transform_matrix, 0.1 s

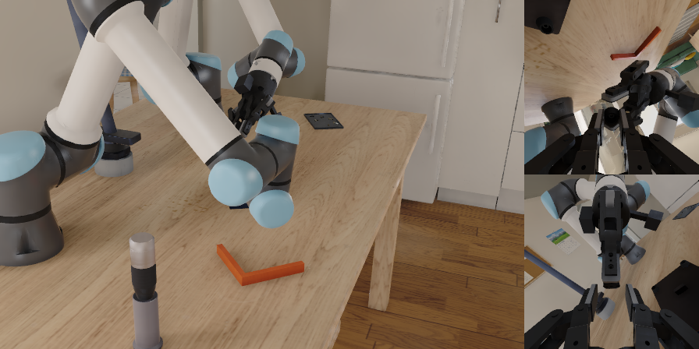R 402 -124 178, -58 81 8, 50 44 -75, 36. L 394 -82 199, 1 -86 -51, 86 -25 44, 19. Camera 890 -1310 658, -31 86 -39, 94 35 2
right matrix: 0.641 0.501 -0.582 0.402 0.394 0.436 0.809 -0.124 0.659 -0.748 0.082 0.178; gripper: 0.036
left matrix: 0.504 0.864 0.008 0.394 0.444 -0.251 -0.860 -0.082 -0.741 0.437 -0.510 0.199; gripper: 0.019

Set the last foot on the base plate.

right matrix: 0.641 0.501 -0.582 0.402 0.394 0.436 0.809 -0.126 0.659 -0.748 0.082 0.177
left matrix: 0.503 0.864 0.009 0.394 0.444 -0.250 -0.861 -0.080 -0.741 0.437 -0.509 0.200; gripper: 0.000
